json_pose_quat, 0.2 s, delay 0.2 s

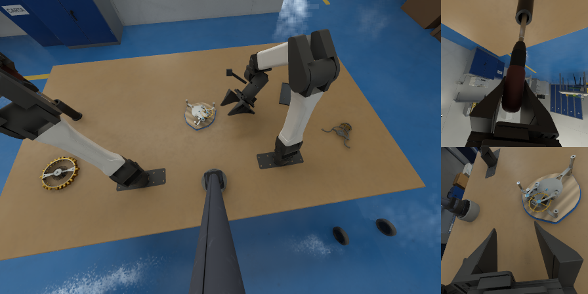R 292 -95 96, -38 70 -61, 92 25 -29, 75. L 426 635 260, 54 49 -69, -67 75 0, 34. Camera -103 -9 621, 38 -6 -92, -15 -99 0
{"right": {"position": [0.292, -0.095, 0.096], "rotation": [0.415, -0.594, -0.672, -0.150], "gripper": 0.075}, "left": {"position": [0.426, 0.635, 0.260], "rotation": [0.368, -0.327, 0.859, 0.142], "gripper": 0.034}}

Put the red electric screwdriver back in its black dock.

{"right": {"rotation": [0.416, -0.594, -0.672, -0.151]}, "left": {"position": [0.426, 0.635, 0.222], "rotation": [0.377, -0.326, 0.854, 0.146], "gripper": 0.024}}
